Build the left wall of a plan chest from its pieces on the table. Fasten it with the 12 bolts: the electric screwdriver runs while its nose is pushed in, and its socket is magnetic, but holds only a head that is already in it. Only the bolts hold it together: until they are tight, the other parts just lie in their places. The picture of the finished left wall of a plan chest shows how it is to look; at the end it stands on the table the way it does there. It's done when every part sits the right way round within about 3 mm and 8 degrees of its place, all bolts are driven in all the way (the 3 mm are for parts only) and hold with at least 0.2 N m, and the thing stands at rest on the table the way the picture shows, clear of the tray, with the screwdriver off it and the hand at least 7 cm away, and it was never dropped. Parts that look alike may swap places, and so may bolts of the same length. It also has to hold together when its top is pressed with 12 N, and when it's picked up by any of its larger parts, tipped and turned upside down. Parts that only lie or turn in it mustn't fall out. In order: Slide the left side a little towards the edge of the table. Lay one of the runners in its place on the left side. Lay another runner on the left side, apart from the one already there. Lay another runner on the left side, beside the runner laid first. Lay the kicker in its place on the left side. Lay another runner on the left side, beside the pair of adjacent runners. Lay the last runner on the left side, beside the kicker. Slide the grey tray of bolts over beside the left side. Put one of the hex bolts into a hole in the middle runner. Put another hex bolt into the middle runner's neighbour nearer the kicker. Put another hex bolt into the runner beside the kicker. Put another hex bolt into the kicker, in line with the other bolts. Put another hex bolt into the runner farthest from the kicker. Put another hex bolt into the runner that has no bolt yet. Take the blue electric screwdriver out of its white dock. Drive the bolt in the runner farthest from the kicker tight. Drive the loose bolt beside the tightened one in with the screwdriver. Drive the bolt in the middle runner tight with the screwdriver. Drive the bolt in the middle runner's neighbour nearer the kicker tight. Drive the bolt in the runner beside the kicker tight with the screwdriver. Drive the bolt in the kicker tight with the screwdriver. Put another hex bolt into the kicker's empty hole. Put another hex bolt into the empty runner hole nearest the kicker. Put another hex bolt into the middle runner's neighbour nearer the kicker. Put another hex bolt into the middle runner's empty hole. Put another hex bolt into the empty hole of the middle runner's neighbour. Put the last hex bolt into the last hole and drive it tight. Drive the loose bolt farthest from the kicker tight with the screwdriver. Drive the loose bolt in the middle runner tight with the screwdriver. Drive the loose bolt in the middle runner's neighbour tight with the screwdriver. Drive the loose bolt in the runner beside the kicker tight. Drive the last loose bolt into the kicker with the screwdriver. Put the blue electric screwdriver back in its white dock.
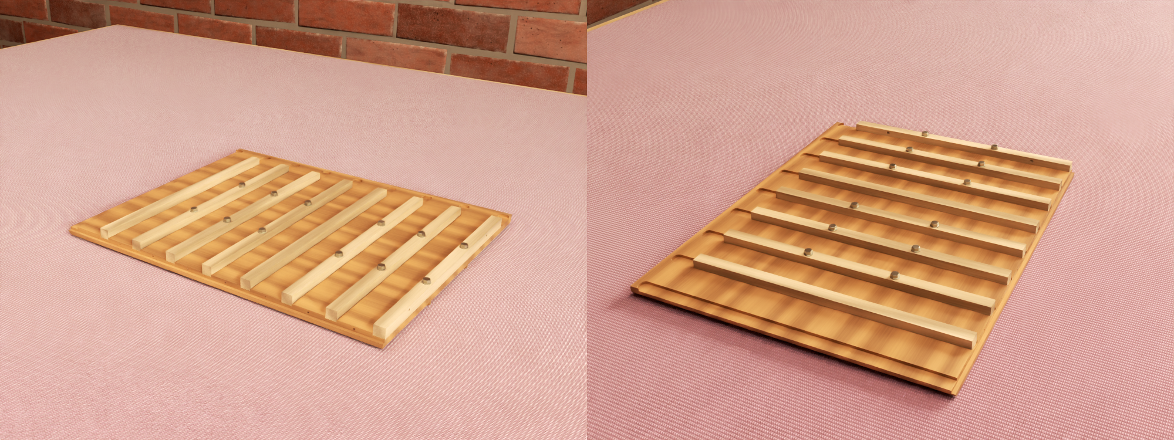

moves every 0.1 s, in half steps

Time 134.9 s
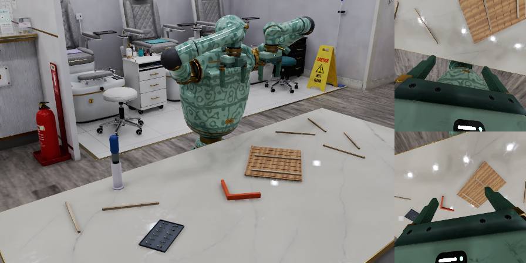C522 R540609666500600501579499561110e475575641 L588615713499600500421499439110e640558764

hold
L499500502
hold
R499498502
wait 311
R500502500 L500502500
R501514498 L501512498e492496506
R501528498 L501526498e489498509
R500530500 L500530500e489506507
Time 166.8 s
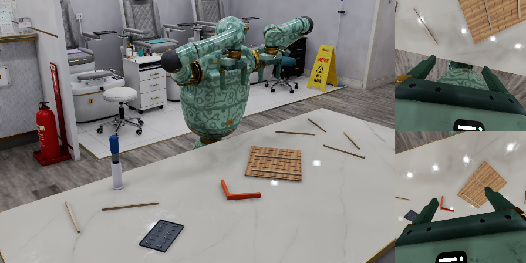C522 R540612666500600501579499561110e476578640 L588618713499600500421499439110e638558765

R499520502 L499520502
R497506503 Le491498508
R496498505e494494505 L497498503
hold
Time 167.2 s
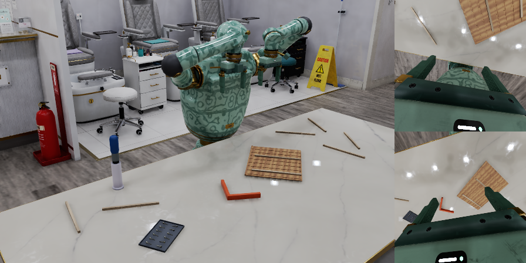C522 R540615666500600501579499561110e476581640 L588621713499600500421499439110e637558766

hold
hold
R500500500
hold
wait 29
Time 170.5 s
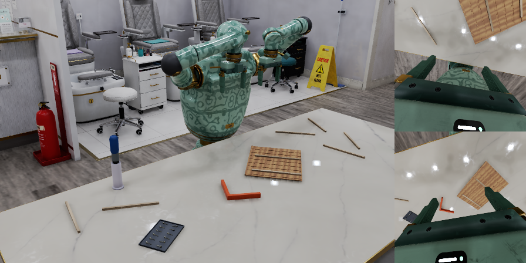C522 R540615666500600501579499561110e475580640 L588621713499600500421499439110e637558766

R502504501500504500495
R511518499500518500500
R523534499500536500490
R540554498500554500500
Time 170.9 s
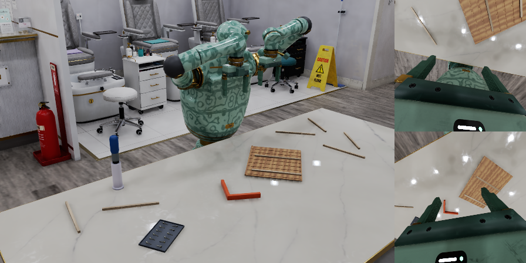C522 R544620666500600501590500544095e478583639 L588621713499600500421499439110e637558766

R552568500500568500489
R558574497500576500500
R558574495499578497489
R558574497499578497500
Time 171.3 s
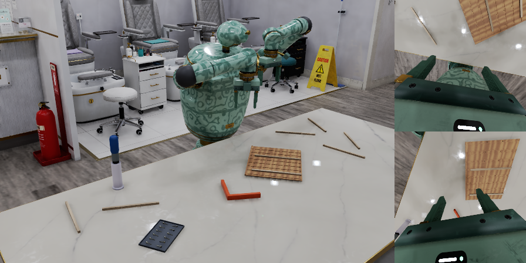C522 R556637665500600501599500489073e490591635 L588621713499600500421499439110e637558766

R557576499501580498490
R557578499498580499500
R558580497498578499489
R560578496499578497500
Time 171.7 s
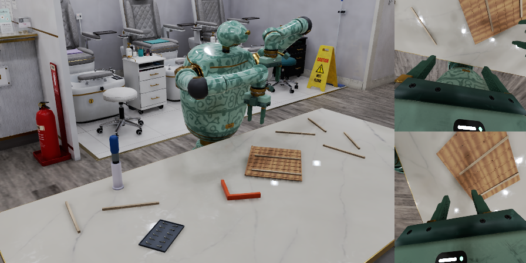C522 R569654664500600500576501435052e502603634 L588621713499600500421499439110e637558766

R562576496499578497489e551570510
R560578496499578497500
R558578495499578497490
R558576497499578497500
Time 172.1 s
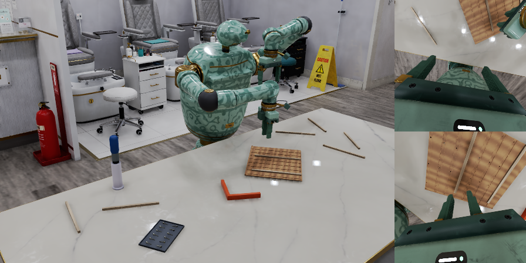C522 R582671663500600500526500403031e513618637 L588621713499600500421499439110e637558766

R553572498499572497494
R544562499499562497500
R532550499498548499497
R521534498498534499500
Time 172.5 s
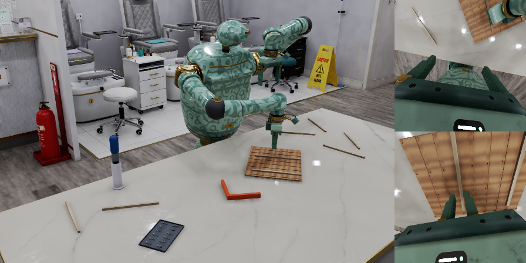C522 R590684663499600499484499401022e521629642 L588621713499600500421499439110e637558766

R513518498499520497500
R505506497501510498500
R500502500
hold
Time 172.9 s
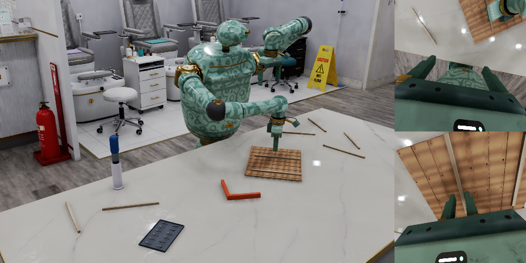C522 R591686663500600499477499403022e522631643 L588621713499600500421499439110e637558766

hold
hold
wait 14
R500502500
R502516501
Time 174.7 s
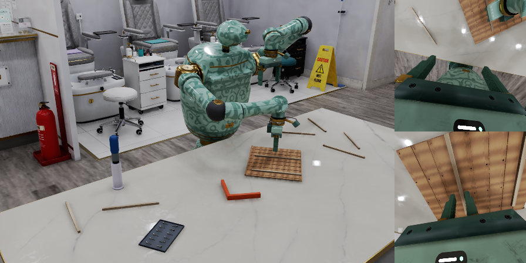C522 R592686663500600499477499403022e522631643 L588621713499600500421499439110e637558766

R506534502
R504542501
R500540500498498499500
R498524499
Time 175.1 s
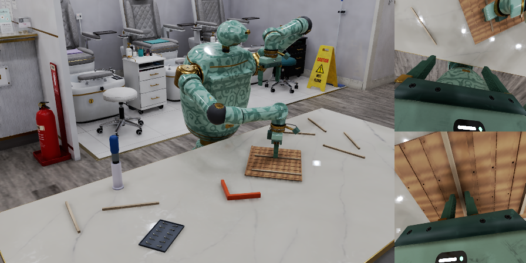C522 R592695663500600499478499402022e522635645 L588621713499600500421499439110e637558766

R497510501
R498502499
R498500499
hold
hold
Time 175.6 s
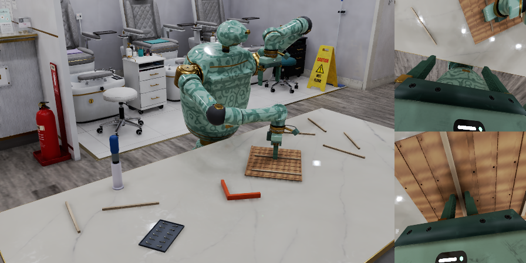C522 R592696662500600499478499402022e522636645 L588621713499600500421499439110e637558766

R499500502500500500478
hold
hold
hold
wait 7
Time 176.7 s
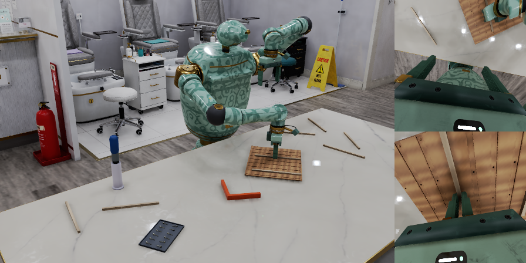C522 R592696663500600499478499402009e522636645 L588621713499600500421499439110e637558766

R493498508e496510499
R486498517
R480500523
R476500528
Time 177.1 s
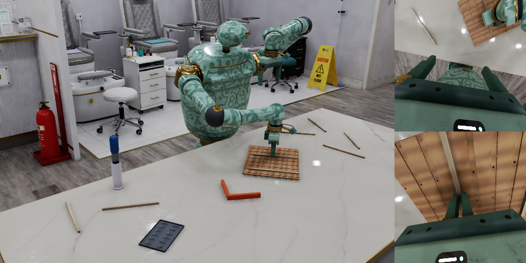C522 R589696666501600498478499402009e520638645 L588621713499600500421499439110e637558766

R475500532
R475500534
R475500532e493498496
R475500532e494490494
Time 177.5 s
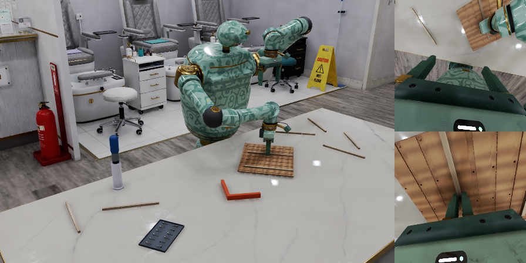C522 R584696672501600499478499402009e518639644 L588621713499600500421499439110e637558766

R479500527
R483500522
R488500517
R489500513
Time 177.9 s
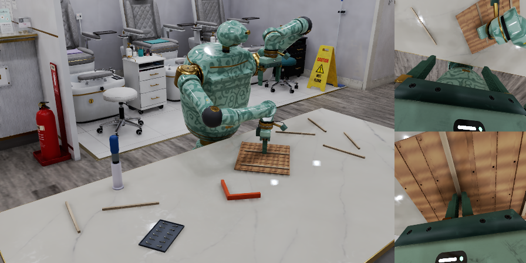C522 R581696676500600499478499402009e517638643 L588621713499600500421499439110e637558766

hold
hold
R499498504
hold
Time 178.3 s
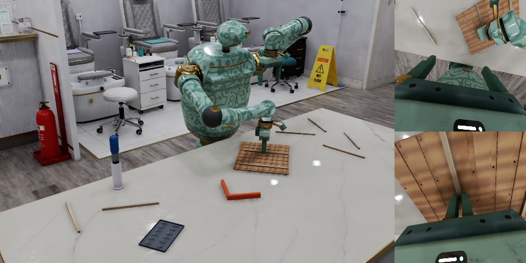C522 R581696677500600498478499402009e517638643 L588621713499600500421499439110e637558766

hold
hold
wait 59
R500498500500500500514 L504502501500500500497
R500498500500500500513 L518514497
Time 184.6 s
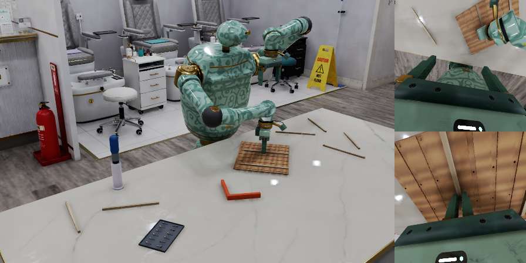C522 R581696677500600499478499402022e517638643 L588621713499600500421499439107e637558766

L536528492500498500493
R499492502 L558546489500496500500
R497482501 L571558487500496500493
R498466499 L579562483500496500500
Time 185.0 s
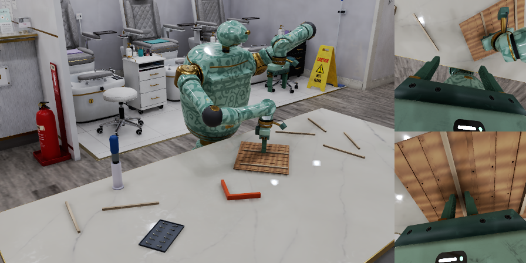C522 R581694677500600499478499402022e517637643 L600631711499600500422499438093e644566768

R495458496 L580562479498496499493
R485460489 L579560481499496497500
R473462479 L579558481499496497494
R458456466 L577556480498496499500
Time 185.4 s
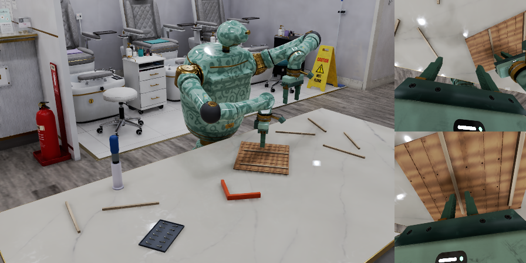C522 R578685674501600499478499402022e514631640 L618644706499600500424499435080e652578769

R447448454 L577558480500496500493
R441442448 L575560482501496498500
R438442443 L575560482499496497493
R438444438 L577562480499496497500
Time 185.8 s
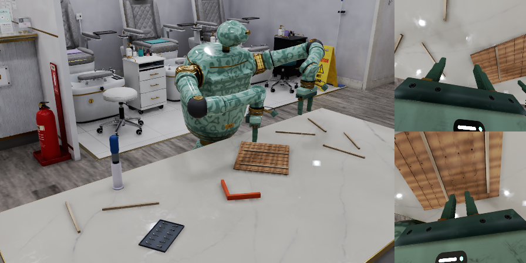C522 R565673663501600499478499402022e499623634 L634657702499600500426499433066e656589770

R440446437 L579562477498496499493
R439444441 L581560477498496499500
R436440444 L582558480499496497493
R436442444 L580560479499496497500
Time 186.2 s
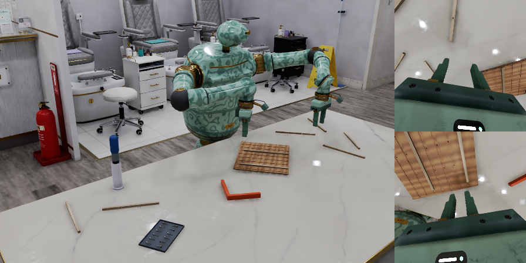C522 R552661650501600499478499402022e482614633 L652671697499600500428499431052e658599767

R438446443 L576560480498496499496
R441446442 L566550485498496499500
R443444442 L554536488
R440442443 L538524491499498497500
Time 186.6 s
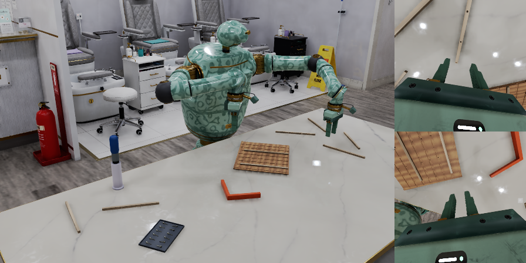C522 R539649638501600499478499402022e467607635 L666682694499600500429499429048e658607763

R438442443 L523516493
R437444447
R440448452 L503500499498500499503
R449456457
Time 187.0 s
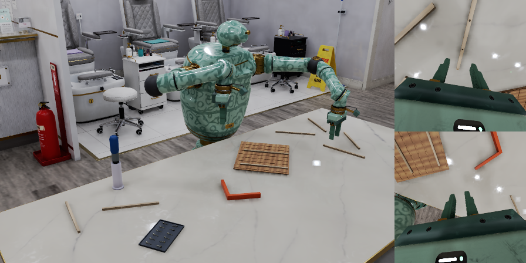C522 R526637626501600499478500402022e457601639 L669685693499600500430499429048e658609762

R461466465
R472476475
R483484486 L500498500500500500503
R491492495 L500498500500500500495
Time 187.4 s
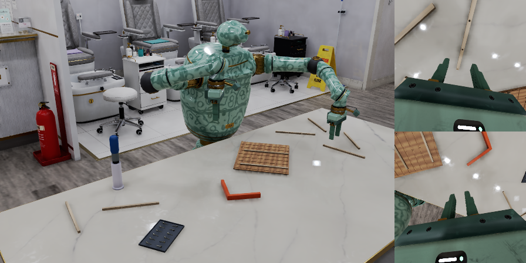C522 R519631620501600499478500402022e453599641 L670685693499600500430499429051e658609762

hold
R500500500
hold
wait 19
L499500502500500500491
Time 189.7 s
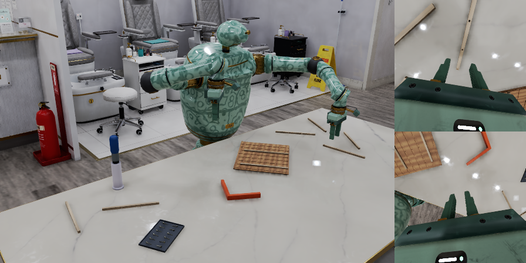C522 R519631620500600499478499402022e453599641 L670685693499600500430499429046e658609762

L497508501
L498522499500500500487
L498538499
L496550501498498499500
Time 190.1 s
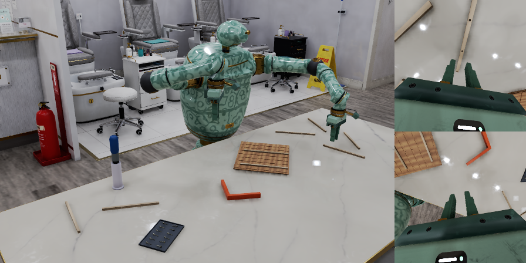C522 R519631620500600499478499402022e453599641 L669690693499600500430499429024e658612761

L496548501
L497540501
L500526500
L500512500500500500503
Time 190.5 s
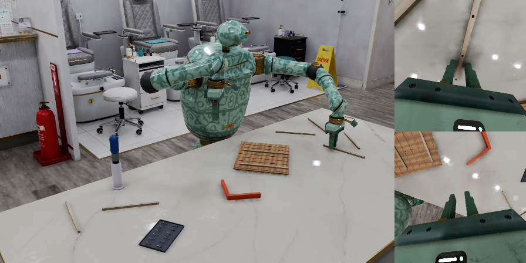C522 R519631620500600499478499402022e453599641 L669699693499600499430499428024e657617760

L502504501
hold
L500500500500500500495
L500500500500500500473
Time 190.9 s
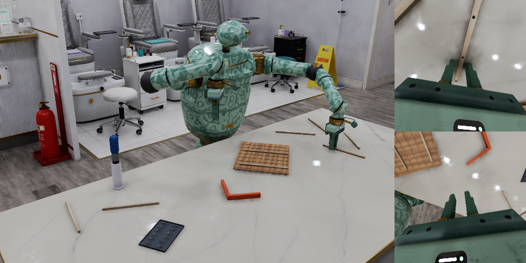C522 R519631620500600499478499402022e453599641 L669699693499600499430499428022e657617759

hold
hold
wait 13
R499498502500500500504
R507502504506514495500 L499494502
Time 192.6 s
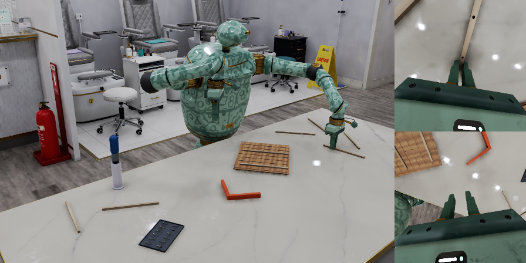C522 R519631620501600500477500403026e453599641 L669699693499600499430499428009e657617759

R520508509509534490500 L497486501
R529514513515552486500 L492474498
R536514518522564484500 L483460495
R540514521526570483500 L463444491497500503500
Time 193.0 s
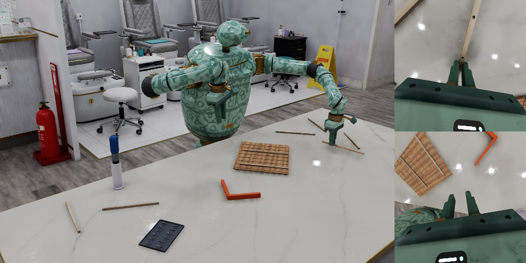C522 R527634623513599510440516422026e454603640 L666692692499600499430498428009e657614760

R540516521530572484505 L443432482493502510500e503460509
R540516521533570487500 L424432476485504520500
R542514520537568491500 L408440471478504531500
R542512520540568494500 L399450468471504539500
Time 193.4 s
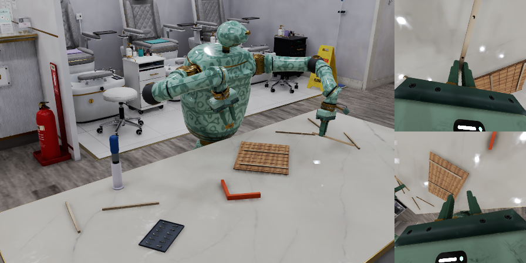C522 R536638627530592524412536469031e455611639 L649679686482597486431477432009e658608764

R541510517542566494500 L396458465465504546500
R540510519545564497500 L392462464462506547500
R539512523548562500503 L392462464460506546500
R537512522552560502500 L391460466460504548500e501544523
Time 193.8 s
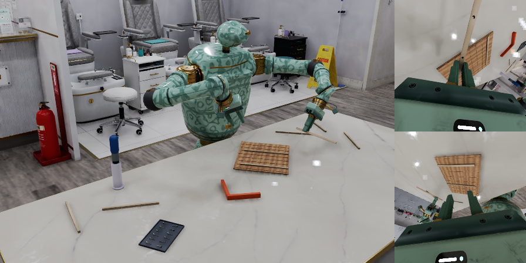C522 R544641632545582536411537526034e456617639 L625670678451579462442439446009e660615770

R538512520554558502500 L391458468458504548500
R538512518555556505500 L394458469458504548500
R538512518558552508503 L398458470458502548500
R539512516562548511500 L400458471458502546500
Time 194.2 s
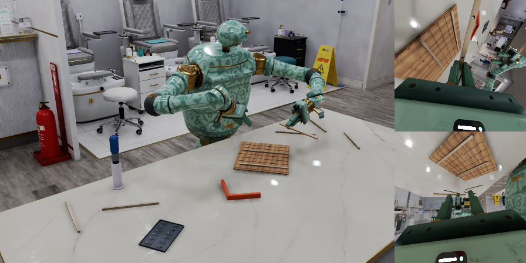C522 R553643635558566547430511571037e456623640 L603661671429544445468410471009e659627772

R539512516563546512500 L402458473458502546500
R536512518563542512500 L413462477462500540500e461606492
R538512520565540512504 L429468480468498536500
R538512518569536515500 L448474486476498528500e454584492
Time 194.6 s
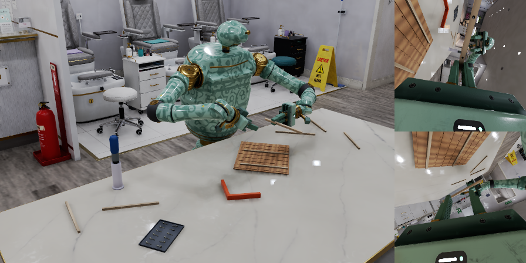C522 R561647639569547555457466584041e458630640 L585653666421508439494400495009e651648770

R539510516570532516500 L467482492484500518500
R539510515570528518500 L482492497491500510500
R539510515572524518503
R537510516574520519500
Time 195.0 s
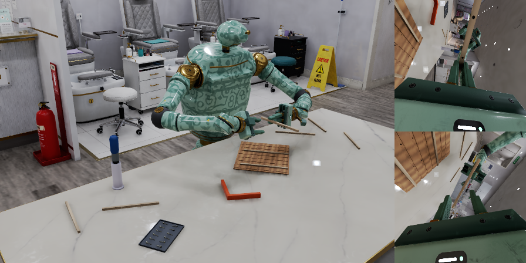C522 R570649642576526560480421558044e463638641 L582651666421499439501400501009e646655769

R535508515574516519500
R533508515570512518500
R534510513565508518500
R526508510552506514500
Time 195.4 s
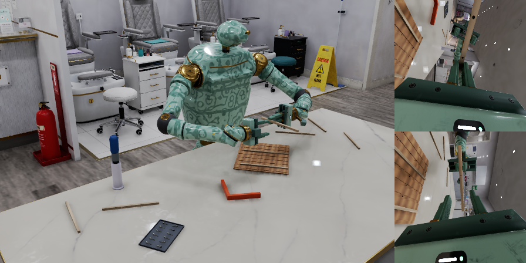C522 R578651645578505562496401512044e469645642 L582651666421499439501400500009e646656769

R516504509537502509505
R506502506520500504500
hold
R500498500500502500497
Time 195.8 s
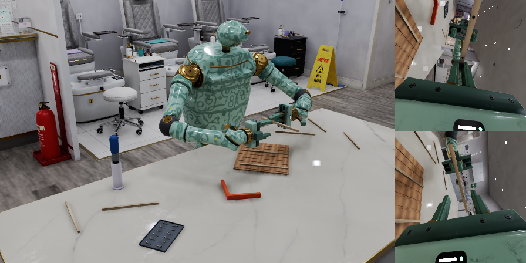C522 R579652646579499562499400499049e471648643 L582651666421499439501400501009e646655769

R500498500
R499500502500500500500
R499500502
hold
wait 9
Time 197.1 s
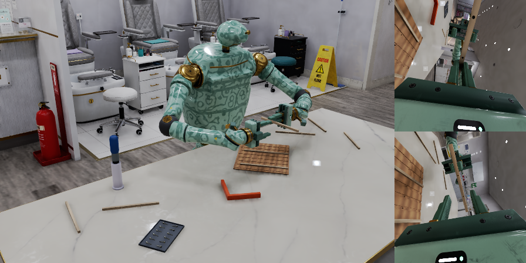C522 R579652646579499562500400499046e471648643 L582651666421499439501400501009e646656769

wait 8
R501498503500500500491
R512498510
R525498520500500500484
R538498531
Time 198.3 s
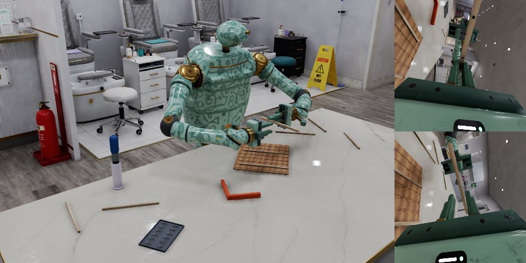C522 R582652648579499562500400499025e472649643 L582651666421499439501400500009e646656769

R546496535498500499497
R540496532
R530496526
R516498516
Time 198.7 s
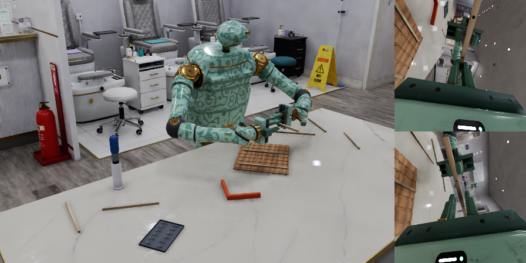C522 R591651655579499562499400500022e479650643 L582651666421499439501400501009e646656769

R506498506
hold
hold
R499500502500500500478
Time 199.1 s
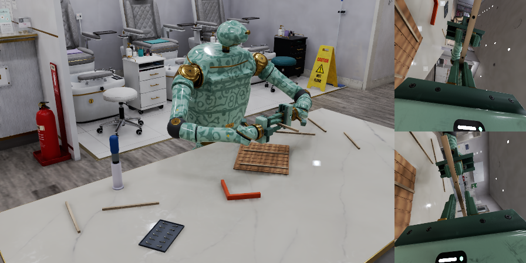C522 R592651655579499562499400500022e479650643 L582651666421499439501400501009e646656769

hold
hold
hold
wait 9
L500498500500500500521
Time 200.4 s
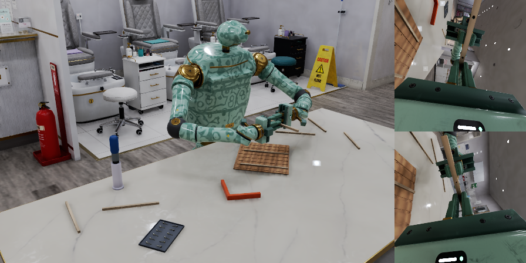C522 R592651655579500562500400500008e479650643 L582651666421499439501400501009e646656769

hold
R500498500
hold
L499500502
